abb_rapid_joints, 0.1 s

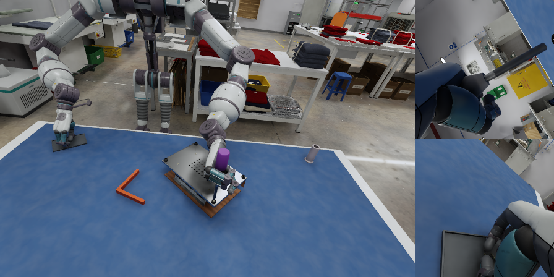R joints 23 54 -50 110 11 -53 53, 558 -278 763, 7 -8 -99, 99 11 6, 0, tips 24 43 133, 27 73 135, 8 54 93. L joints 63 47 -77 67 -48 -39 42, 927 527 1004, 65 76 -3, -76 65 -8, 0, tips 48 -74 129, 29 -47 85, 8 -47 83. Torso joints 567. Base. Camera 1327 406 1461, -80 2 -60, -5 99 10
T_ROB_R: MoveAbsJ [23.0,53.8,-49.8,109.6,11.4,-52.6,52.8], vmax, fine, tool0;
T_ROB_R: g_MoveTo 0.4;
T_ROB_R: Set_thumb [23.7,43.0,133.0];
T_ROB_R: Set_index [27.0,73.4,135.3];
T_ROB_R: Set_middle [8.1,54.3,93.0];
T_ROB_L: MoveAbsJ [62.6,47.5,-77.0,66.8,-47.8,-38.6,41.6], vmax, fine, tool0;
T_ROB_L: g_MoveTo 0.0;
T_ROB_L: Set_thumb [47.9,-74.2,129.3];
T_ROB_L: Set_index [29.2,-47.0,85.3];
T_ROB_L: Set_middle [7.7,-46.8,83.2];
Set_torso [567.3];
Set_base [0.0,0.0,0.0];

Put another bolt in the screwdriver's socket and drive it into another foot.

T_ROB_R: MoveAbsJ [22.9,53.7,-49.8,109.4,11.3,-52.5,52.8], vmax, fine, tool0;
T_ROB_R: g_MoveTo 0.8;
T_ROB_R: Set_thumb [23.7,42.7,132.9];
T_ROB_R: Set_index [26.8,73.8,135.6];
T_ROB_R: Set_middle [8.5,54.4,92.7];
T_ROB_L: MoveAbsJ [62.7,47.6,-76.9,67.0,-47.1,-38.4,41.3], vmax, fine, tool0;
T_ROB_L: Set_thumb [46.2,-77.9,127.5];
T_ROB_L: Set_index [31.0,-57.0,71.3];
T_ROB_L: Set_middle [8.4,-57.1,71.5];
Set_base [0.0,-0.1,0.0];
